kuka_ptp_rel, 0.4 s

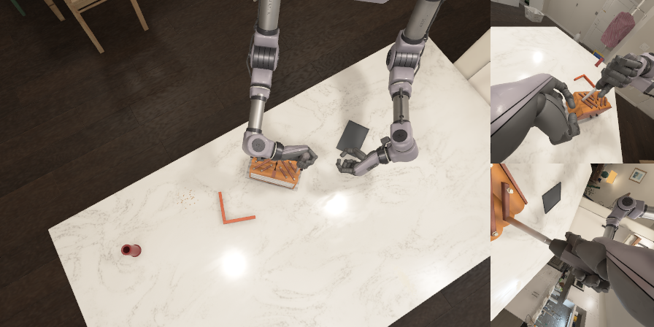R joints 20 -1 55 -105 84 -8, 532 4 252, 63 73 -27, -77 63 -9, 0, tips 65 96 78, 20 33 76, 5 29 63, -10 28 59, -27 39 71. L joints 5 6 92 61 -78 10, 444 101 204, -36 -81 -47, -93 27 25, 1, tips 16 -35 108, 22 -58 109, 5 -44 74, -11 -40 66, -27 -38 59. Torso joints 630. Base. Camera 864 -172 1358, -28 -5 -96, -16 99 0

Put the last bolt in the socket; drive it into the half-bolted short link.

L: GRIP(0.8)
